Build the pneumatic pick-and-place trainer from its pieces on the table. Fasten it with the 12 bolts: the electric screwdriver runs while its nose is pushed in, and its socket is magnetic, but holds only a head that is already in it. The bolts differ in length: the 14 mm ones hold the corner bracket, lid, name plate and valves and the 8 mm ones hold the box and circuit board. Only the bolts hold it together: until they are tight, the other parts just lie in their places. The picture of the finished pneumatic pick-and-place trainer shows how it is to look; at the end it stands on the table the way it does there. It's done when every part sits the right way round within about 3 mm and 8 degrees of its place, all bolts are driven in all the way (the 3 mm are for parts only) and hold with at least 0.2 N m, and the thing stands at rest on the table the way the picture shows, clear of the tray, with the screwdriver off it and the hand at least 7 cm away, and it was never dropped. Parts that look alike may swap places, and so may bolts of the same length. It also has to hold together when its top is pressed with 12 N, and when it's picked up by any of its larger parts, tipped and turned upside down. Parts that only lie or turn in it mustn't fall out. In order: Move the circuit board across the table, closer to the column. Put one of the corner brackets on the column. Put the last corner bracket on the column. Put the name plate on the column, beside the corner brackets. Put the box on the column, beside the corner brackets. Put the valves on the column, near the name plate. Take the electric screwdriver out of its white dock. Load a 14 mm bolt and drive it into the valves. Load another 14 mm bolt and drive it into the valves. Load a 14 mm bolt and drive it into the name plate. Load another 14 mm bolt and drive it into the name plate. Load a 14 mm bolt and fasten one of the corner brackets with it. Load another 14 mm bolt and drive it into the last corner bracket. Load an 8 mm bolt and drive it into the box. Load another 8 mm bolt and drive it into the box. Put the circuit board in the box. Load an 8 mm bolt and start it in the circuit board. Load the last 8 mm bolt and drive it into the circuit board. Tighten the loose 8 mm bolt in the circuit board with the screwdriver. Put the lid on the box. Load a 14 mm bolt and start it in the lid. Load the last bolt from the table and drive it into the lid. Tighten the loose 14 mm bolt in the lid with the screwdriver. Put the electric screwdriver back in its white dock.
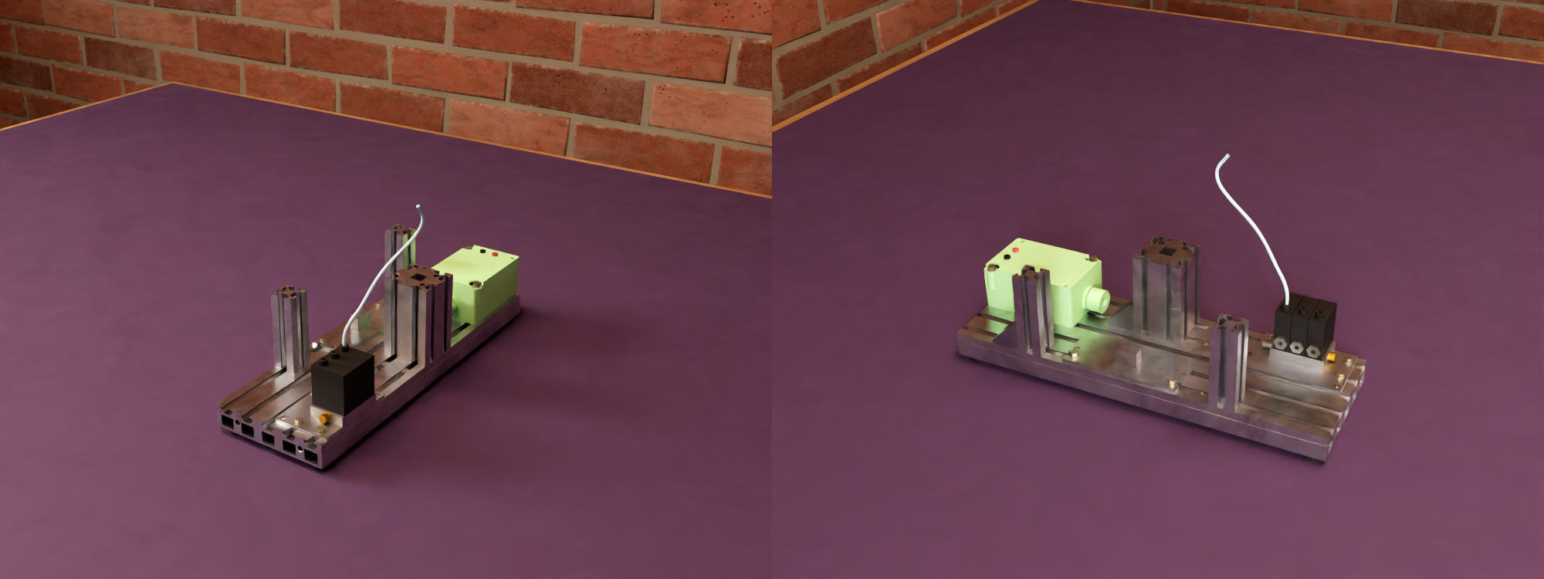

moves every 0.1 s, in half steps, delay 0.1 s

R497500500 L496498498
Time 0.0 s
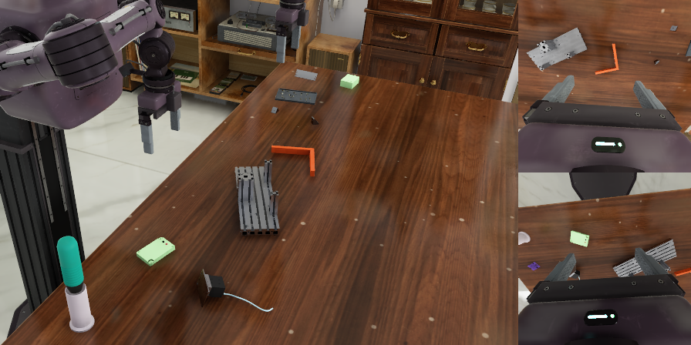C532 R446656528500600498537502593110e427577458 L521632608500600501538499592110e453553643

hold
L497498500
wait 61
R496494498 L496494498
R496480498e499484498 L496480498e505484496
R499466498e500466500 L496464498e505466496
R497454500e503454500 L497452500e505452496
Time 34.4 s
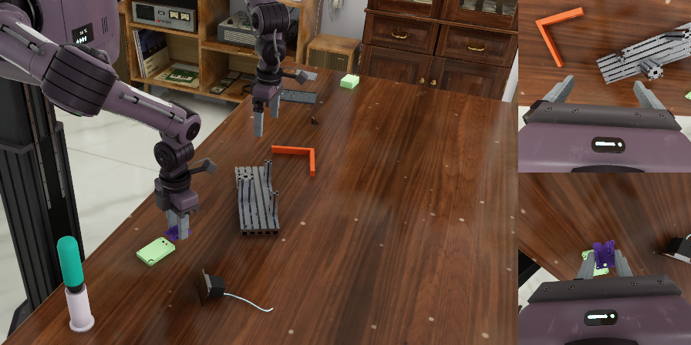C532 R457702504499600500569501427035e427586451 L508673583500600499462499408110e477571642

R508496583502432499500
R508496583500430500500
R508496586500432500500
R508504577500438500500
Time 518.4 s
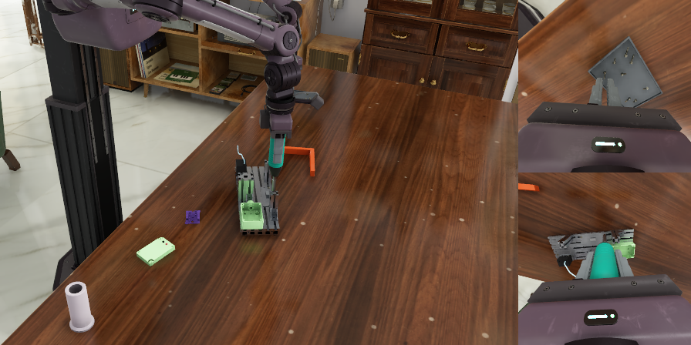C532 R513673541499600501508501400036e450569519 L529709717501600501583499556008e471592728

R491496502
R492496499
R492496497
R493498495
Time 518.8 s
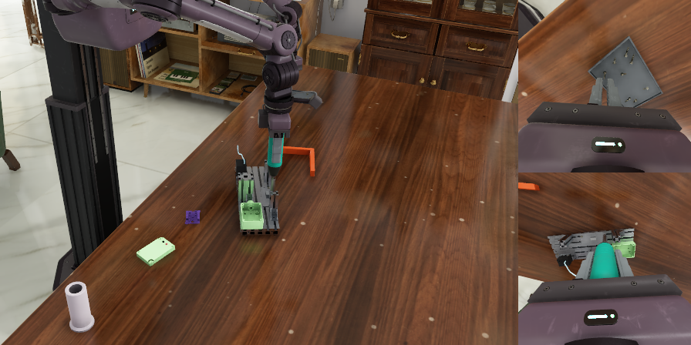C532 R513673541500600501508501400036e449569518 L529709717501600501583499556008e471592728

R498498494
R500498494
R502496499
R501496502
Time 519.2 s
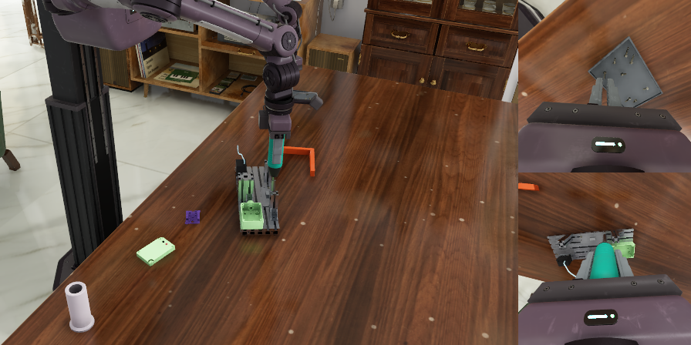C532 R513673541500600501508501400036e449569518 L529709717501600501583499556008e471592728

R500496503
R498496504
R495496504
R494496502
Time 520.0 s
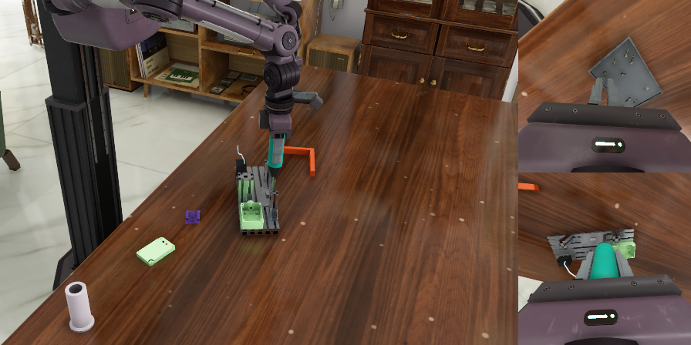C532 R513673541500600501508501400036e450569518 L529709717501600501583499556008e471592728

R496498498
hold
hold
hold
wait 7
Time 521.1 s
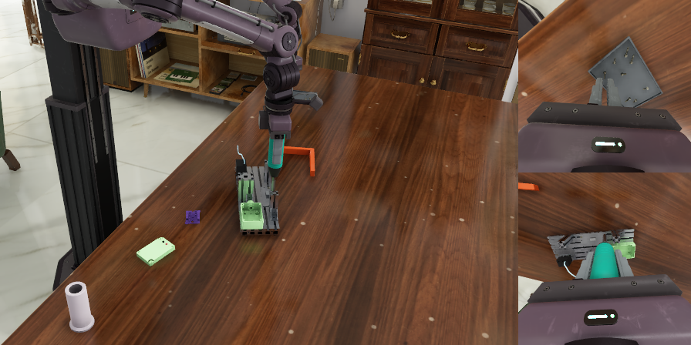C532 R513674541500600501508501400036e449569518 L529709717501600501583499556008e471592728

hold
hold
hold
hold
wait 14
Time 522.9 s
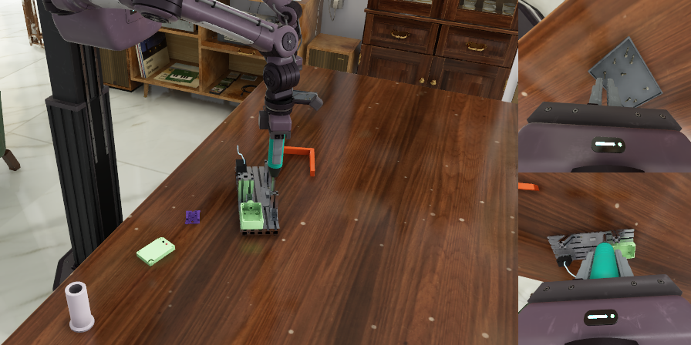C532 R513674541500600501508501400036e449569518 L529709717501600501583499556008e471592728

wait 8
R497504500
R499510498
R497508500
R496504498
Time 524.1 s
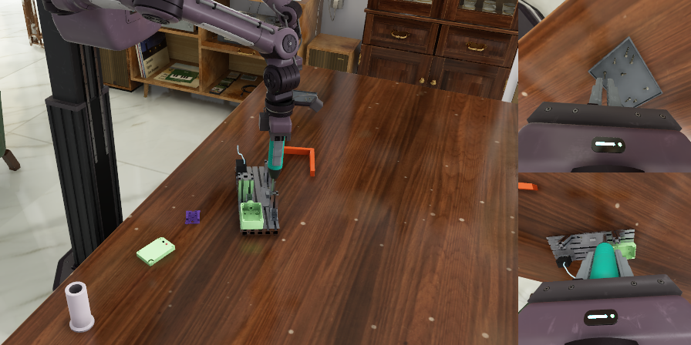C532 R513675541499600501508501400036e450570519 L529709717501600501583499556008e471592728

R496506498
L499498498
R496506495
hold
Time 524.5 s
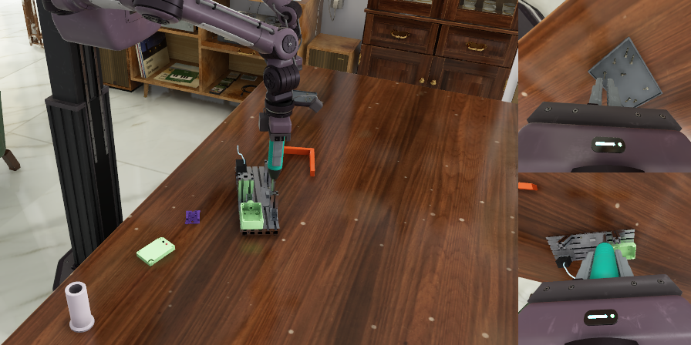C532 R513675541499600501509501400036e450571519 L529709718501600501583499556008e471592728

R497506497
R499506498
R496508498
hold
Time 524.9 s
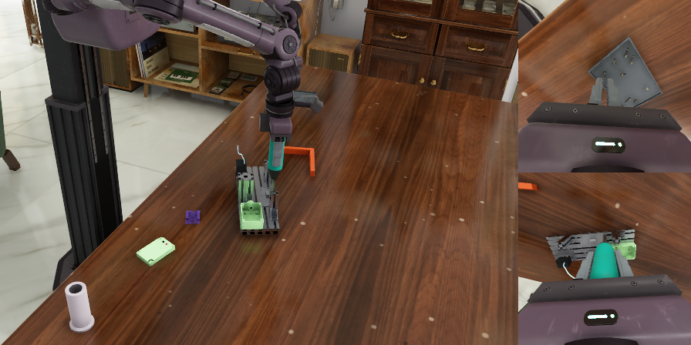C532 R513675541499600501508501400036e450571519 L529709717501600501583499556008e471592728

R494508500
hold
R496508498
hold
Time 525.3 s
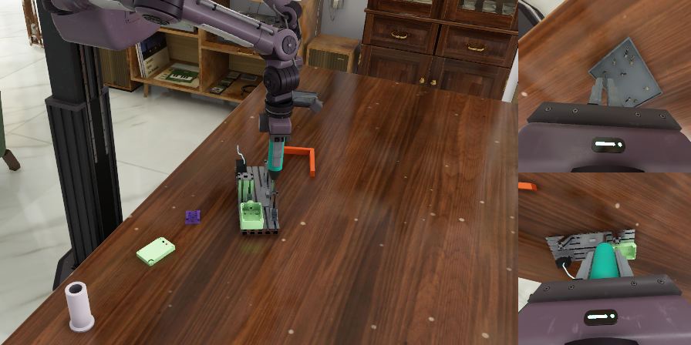C532 R513676541499600501508501400036e450571519 L529709717501600501583499556008e471592728

hold
hold
hold
hold
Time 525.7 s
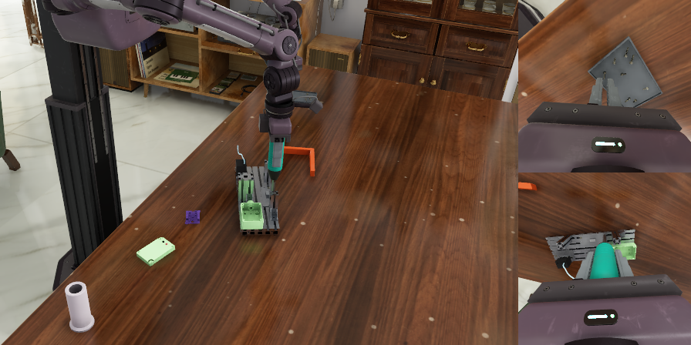C532 R513676541499600501508501400036e450571519 L529709717501600501583499556008e471592728

R496508498
hold
hold
hold
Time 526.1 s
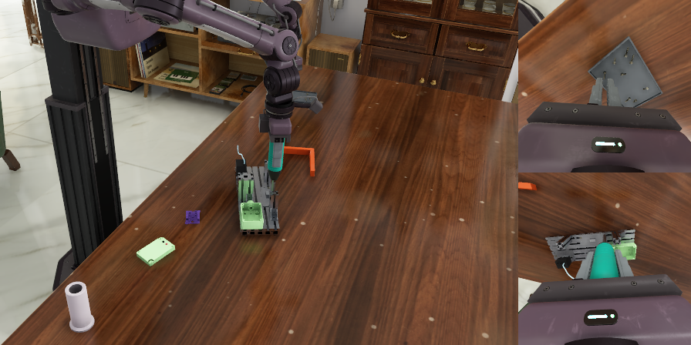C532 R513676541499600501508501400036e450571519 L529709717501600501583499556008e471592728

hold
hold
hold
hold
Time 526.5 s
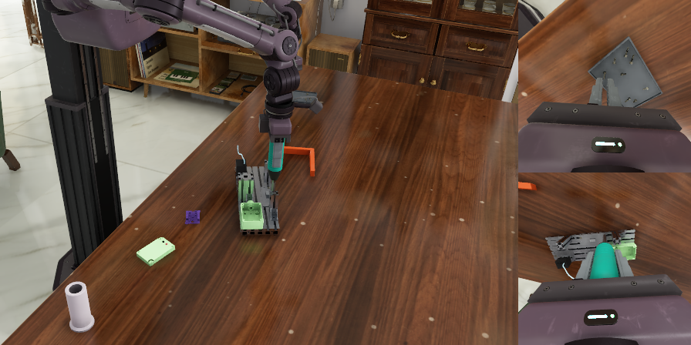C532 R513676541499600501508501400036e450571519 L529709717501600501583499556008e471592728

hold
hold
L497500500500500500504
L494504505498496501500
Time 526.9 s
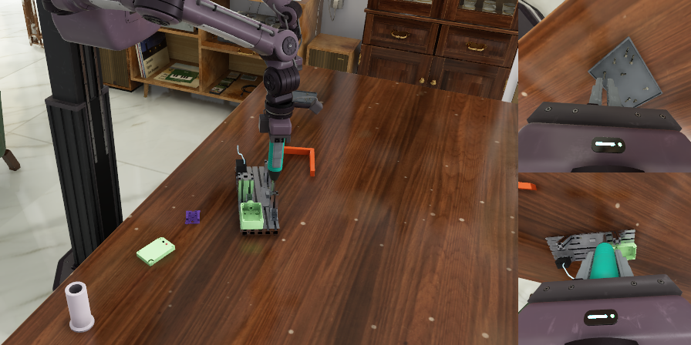C532 R513676541499600501508501400036e450571519 L529709718501600501583499556008e471592728

R496508498 L489508509498494501500
L489514509500494500500
L491518508500494500500
R495506497 L493516504
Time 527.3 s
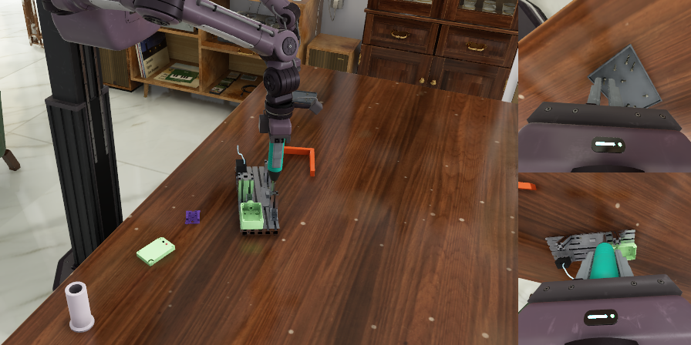C532 R513676541499600501508501400036e450571519 L527712720500600501581500559012e471592728

L497510500
L499506498
L497504500
R496508498
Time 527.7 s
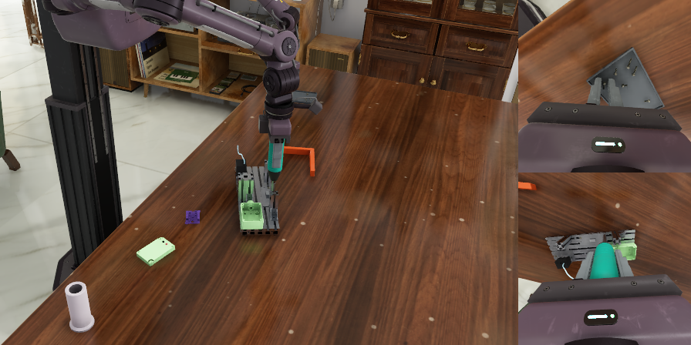C532 R513676541500600501508501400036e450571519 L527715720500600500580500560012e472594727

hold
R496506498 L497498497500500500495
hold
L499498498
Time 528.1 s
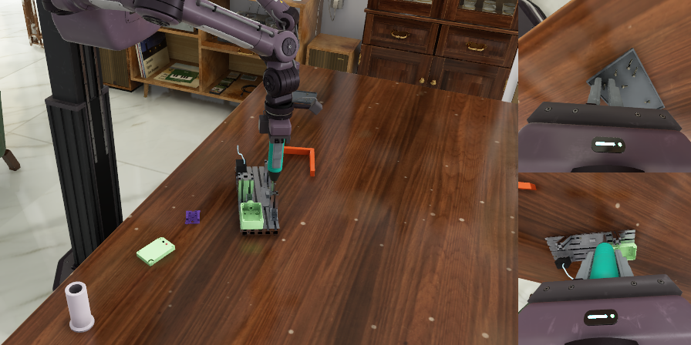C532 R513677541499600501508501400036e450571519 L527715720500600500580500560012e472594727

hold
hold
hold
hold
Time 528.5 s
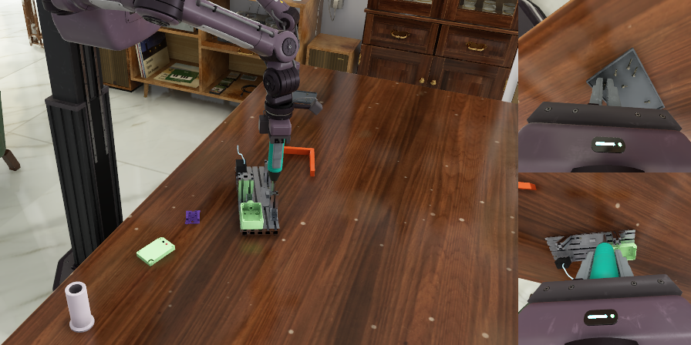C532 R513677541499600501508501400036e450571519 L527715720500600500580500560006e472594727

hold
R496506498
hold
hold
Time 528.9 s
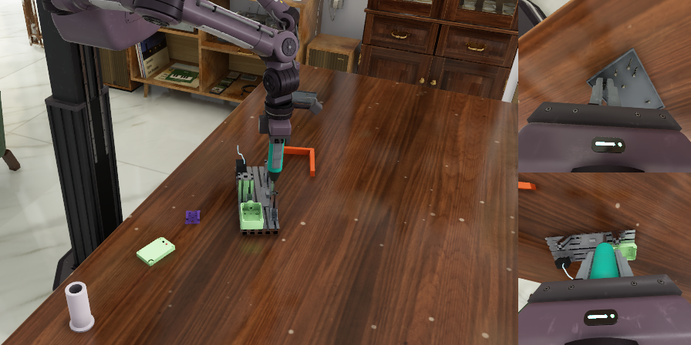C532 R513677541499600501509501400036e450571519 L527715720500600500580500560006e472594727

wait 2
R496508498 L501494504
L504494507
L505498509
L504502507
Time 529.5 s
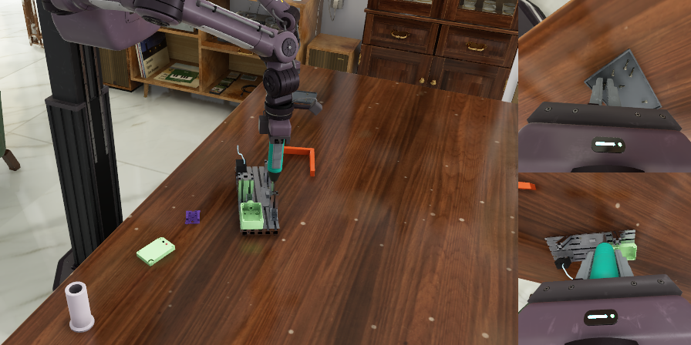C532 R513677541499600501508501400036e450572519 L528715721500600500580500560006e472594727

hold
L497498500502500499505
R497508500
hold
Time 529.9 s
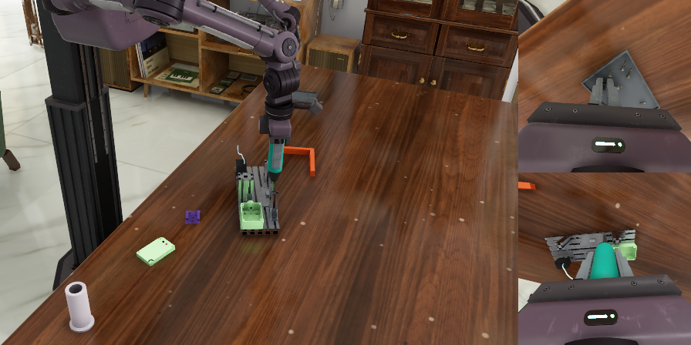C532 R513677541499600501508501400036e450572519 L528715722500600501580499560006e473594727

L499498498
hold
R496508498
hold
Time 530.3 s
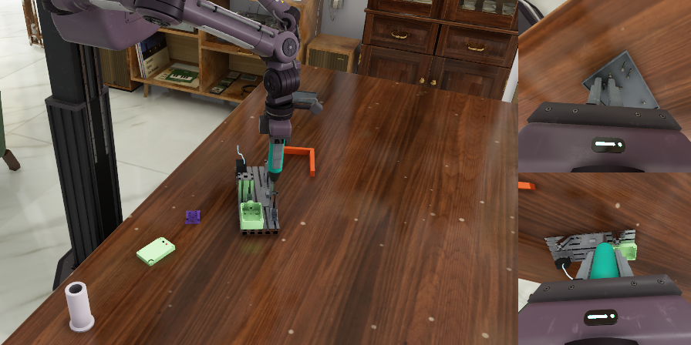C532 R513677541499600501508501400036e451572519 L528715722500600501580499560011e473594727

hold
hold
hold
L499496498
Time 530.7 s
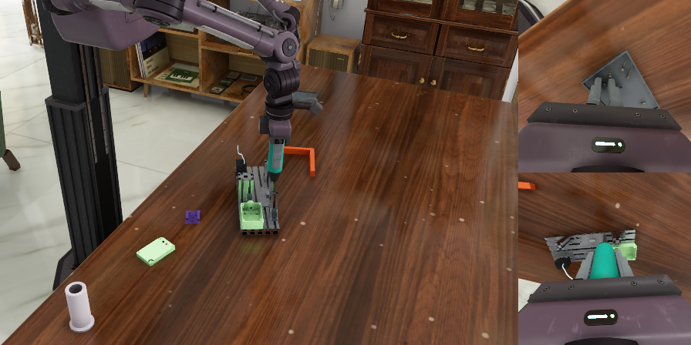C532 R513677541499600501508501400036e451572519 L528715722500600501580499560011e473594727

L499490498
L499484498
L503478492
L507476486499500498503
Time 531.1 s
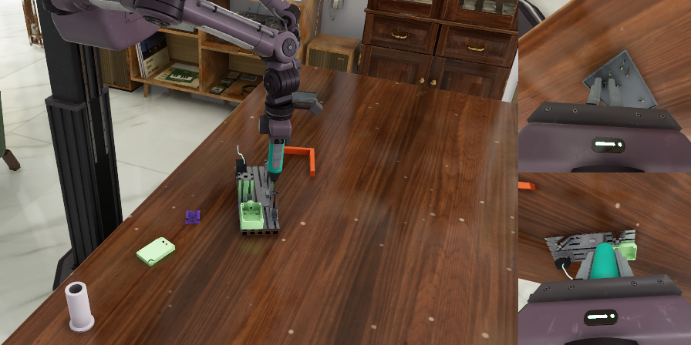C532 R513677541499600501508501400036e451572519 L528713722500600501580499560011e472594727

R496508498 L507482486
L504488489
L502494493
L499498498500500500503
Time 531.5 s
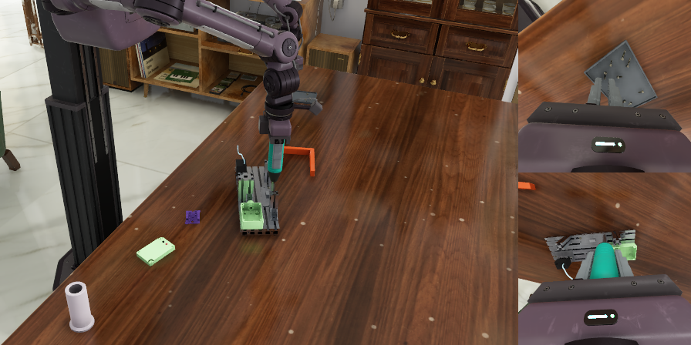C532 R513677541499600501508501400036e450572519 L530710719501600500580499560014e472592728

L497498500500500500495
L497498500
L499498498
hold
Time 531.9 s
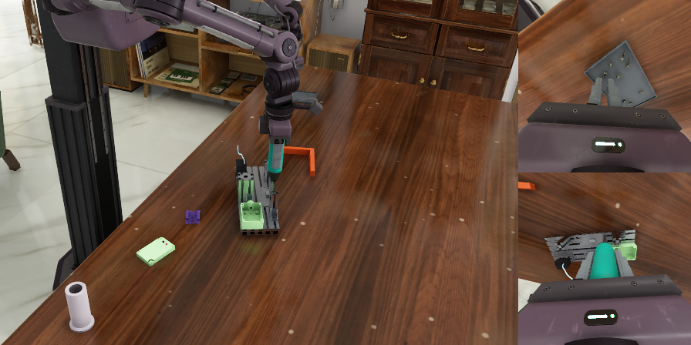C532 R513677541499600501508501400036e451572519 L530710719501600500580499560009e472592728

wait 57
R496506498 L497500500
R496500498 L497508500
R496490498 L497514500
R494482500 L499516498
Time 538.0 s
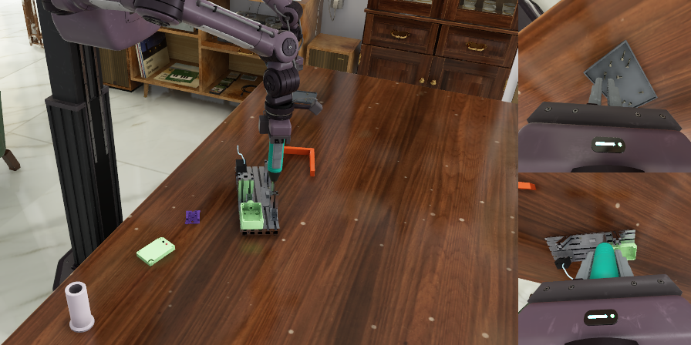C532 R513676541499600501508501400036e450571519 L530711720501600500580499560009e472593727

R494470500 L497514497
R494452500 L496510498500500500500e515504487
R496448501 L496506501500500500503
R497458500 L497500500500500500503
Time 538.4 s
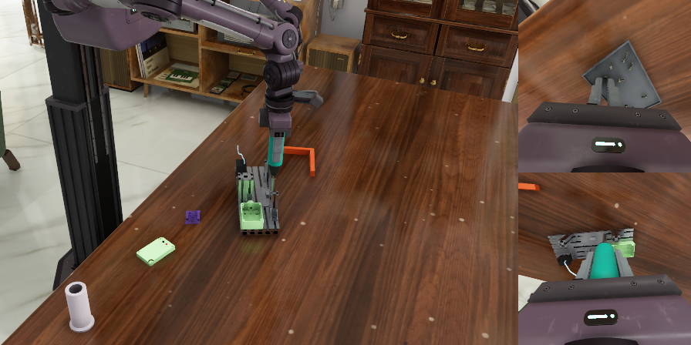C532 R513671541499600501508501400036e449568518 L530714719500600500580500560009e474594726

R497474500 L496500498500500500503
R499486498 L499498498500500500497
R499494498
hold
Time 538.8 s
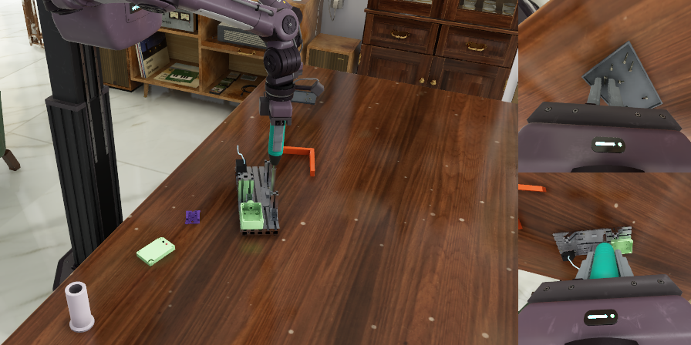C532 R513665542499600501508501400036e448565517 L530715720500600500580500560012e474594725

hold
L496498501
L494498502
L494498502
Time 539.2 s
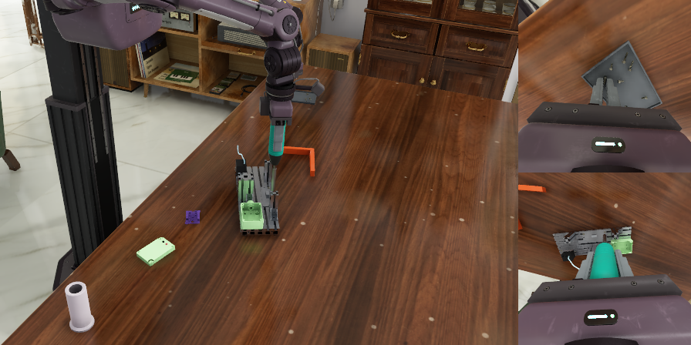C532 R513665542499600501508501400036e448565518 L530715720500600500580500560005e474594725

hold
L497500500
L497504500
hold
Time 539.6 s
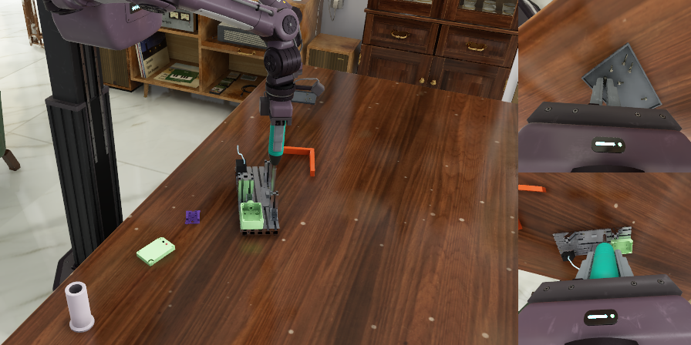C532 R513665541499600501508501400036e448565518 L530715720500600500580500560005e474594726

hold
L497500500500500500494
hold
hold
hold
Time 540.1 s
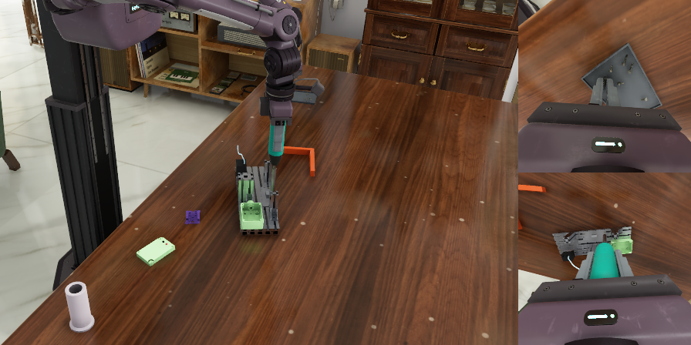C532 R513665541499600501508501400036e448565518 L530715720500600500580500560002e474594725

hold
hold
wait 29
R495494504 L496496498
R493492514500504500500 L495486497
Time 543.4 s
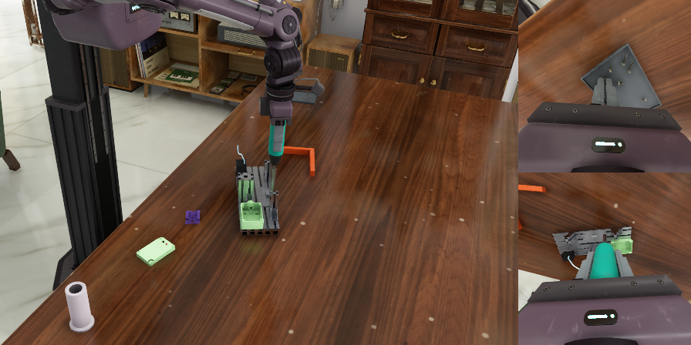C532 R513665541499600501508501400036e448565518 L530715720500600500580500560002e474594725

R489488528500508500500 L493474492499506498500
R484482548502514499500 L490468479493518498500
R478474566502518499500 L487468464487534498500
R474468577500520500500 L483476446480550496500
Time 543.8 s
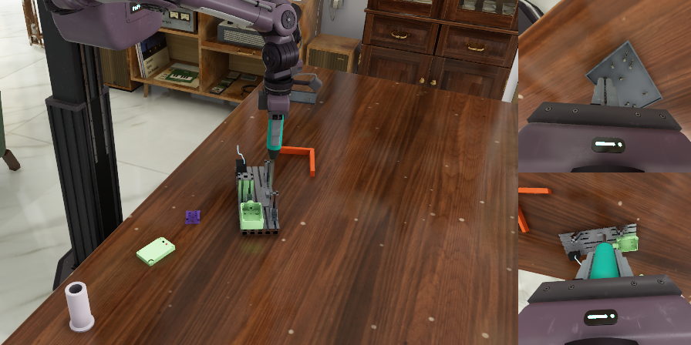C532 R511663548500600501502501400036e448564518 L529711718501600498584501554002e472592728

R475466585500522500500e517488533 L480482433475560495500
R479468586500524500500 L480484428475564492500
R481468585500524500500e521486543 L482484426474564488500
R478468585500524500500e520474548 L482484426473564484500
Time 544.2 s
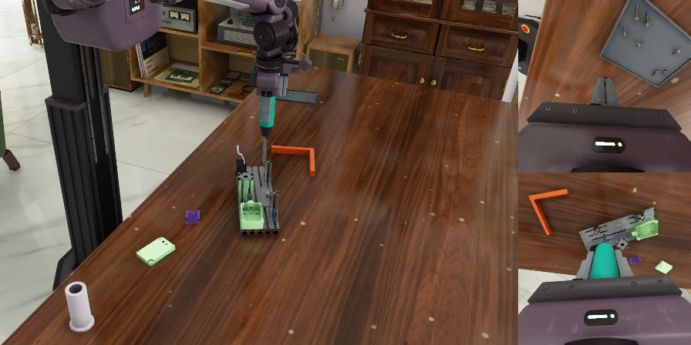C532 R507656566500600501485501401036e451562523 L525707704500598481599502513002e469590730

R475466585500524500500e517470551 L479486426473562481500
R477466583500522500500e514470554 L477486427475560477500
R477470575500520500500 L477484430475560474500
R481474564502518499500e512490542 L479484429474558472500
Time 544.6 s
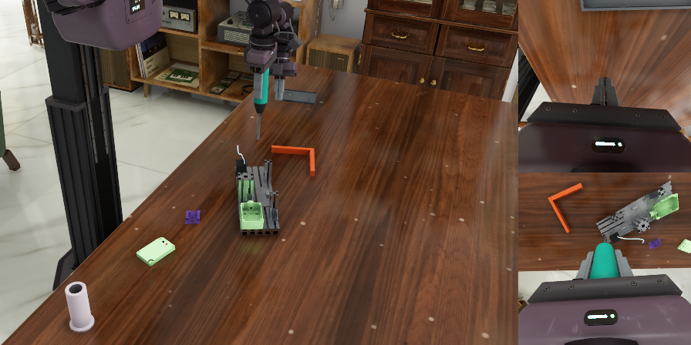C532 R503650585501600500467501405036e454556534 L521704688500593462593486467002e467588731

R484480548502516499500e507484539 L479486429474556470500
R486486533500510500500 L477484430474556467500
R490490519500504500500e501488523 L477484433474554464500
R495492507 L478484432475552461500
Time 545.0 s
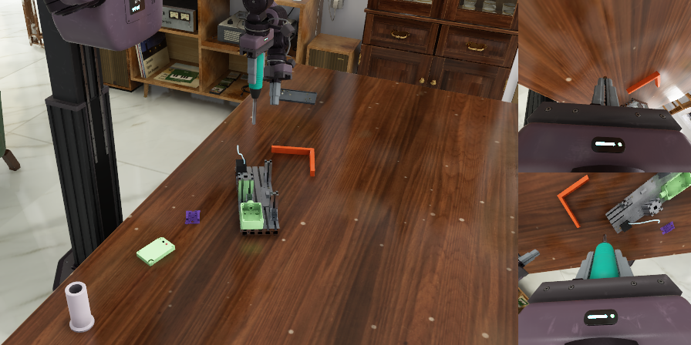C532 R499646597501600500457501410036e456553541 L517701673500583445564458436002e466588732

L479484429473550460500
L480486428474548457500
L480486428474546454500
L479484429474544451500e516510489
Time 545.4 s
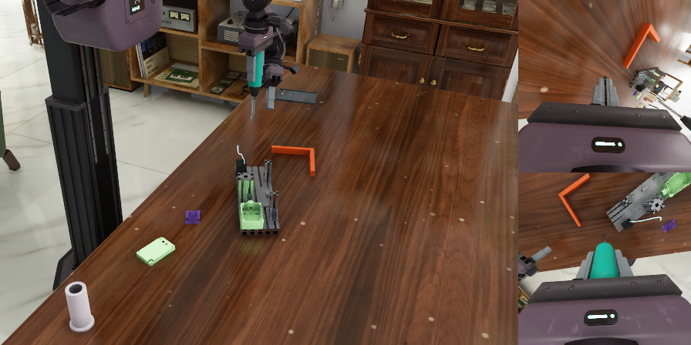C532 R499645598501600501456501410036e455551542 L513698657499571429520431430002e467590731

L478484432475542450500
L481482429474540448500
L481482429473536447500
L481480429473532444500
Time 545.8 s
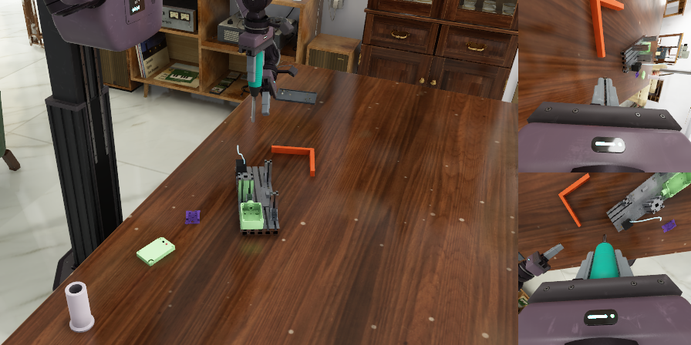C532 R499645598501600501456501410036e455551542 L508695641498556417469421447002e470593729

L480482430475530443500
L481484435475528443500
L482484436475526440500
L481484435474522438500
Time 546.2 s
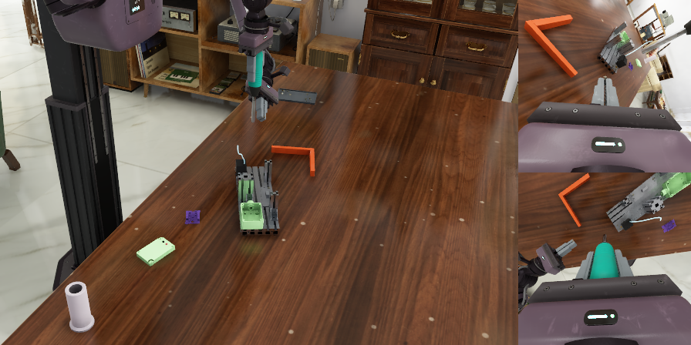C532 R499645598501600501456501410036e455551542 L505691626498539408428436474002e474599725

L480480430474518438500
L480480433475514437500
L482480436476512441500
L484482438480510452500
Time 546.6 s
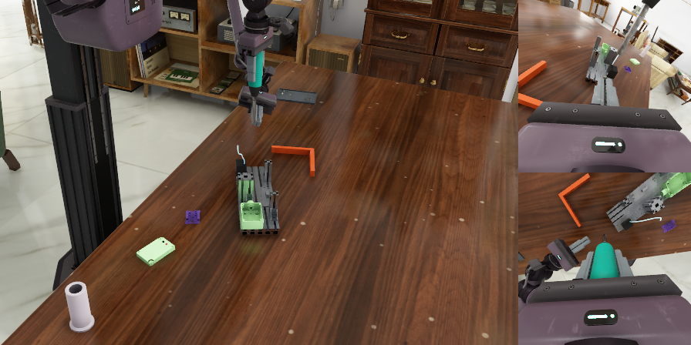C532 R499645598501600501456501410036e455551542 L501687611499521402403475496002e477607718

L487486442486506465500
L493490458494502484500e515514471
L496496477
L498498491
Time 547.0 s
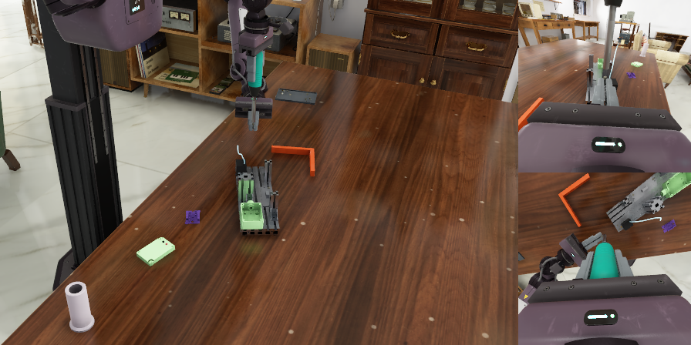C532 R499645598501600501456501410036e456551542 L499684599498511401400501502002e480613711

L496498498500500500500
hold
hold
hold
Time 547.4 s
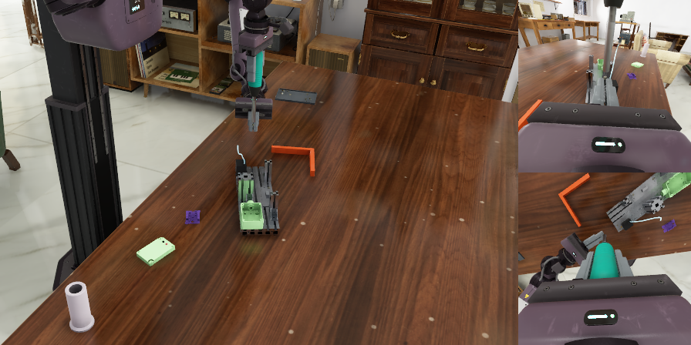C532 R499645598501600501456501410036e456551542 L499684598498511401400501502002e481613711

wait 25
L497498497
L495494494
L495488491
L496486495
L497488500
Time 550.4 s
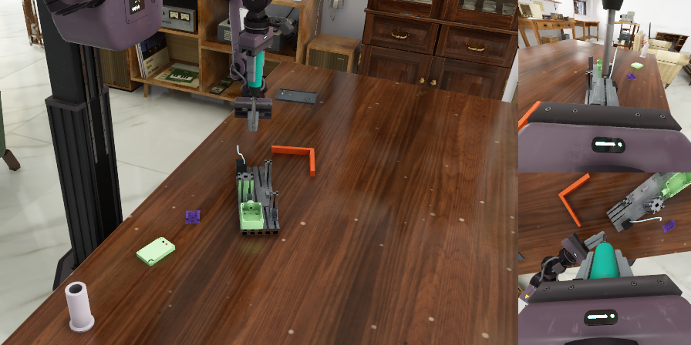C532 R499645598501600501456501410036e456551542 L499683597498511401400501502002e481612711

L497492500
hold
L496496498
hold
hold
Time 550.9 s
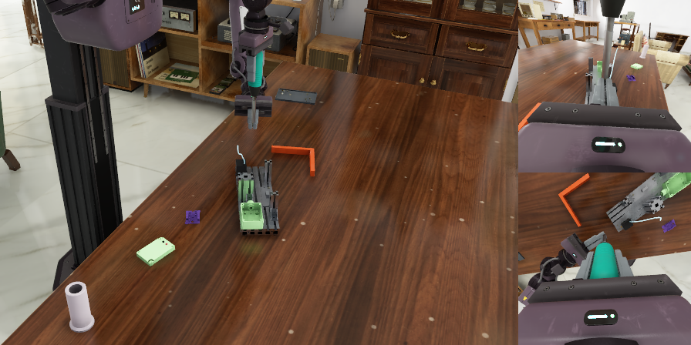C532 R499645598501600501456501410036e456551542 L499682597498511401400501502002e481612712

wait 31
L499496498
R497498500 L502496499
hold
hold
L497496500
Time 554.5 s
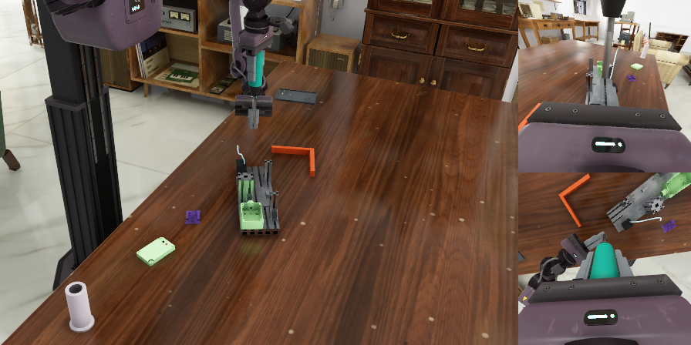C532 R499645598501600500456501410036e456551542 L499682597498511401400501502002e481611712

hold
L496496498
L495496497
L496496495
L499496496
L500496497
